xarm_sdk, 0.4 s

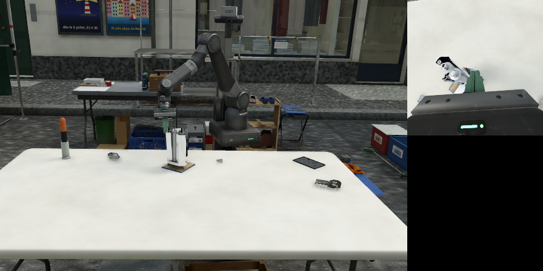R 404 -507 955, 64 -7 -77, -17 -99 -5, 0. Base. Camera 2185 -789 1518, -92 25 -31, 25 97 2
arm.set_servo_cartesian([403.8, -507.1, 954.7, -176.6, -40.0, -11.8])
arm.set_gripper_position(0)
base.move(0.0, 0.0, 0.0)

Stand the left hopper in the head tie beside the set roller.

arm.set_servo_cartesian([403.8, -499.6, 954.0, -180.1, -40.6, -9.6])
base.move(0.2, 0.2, 0.0)
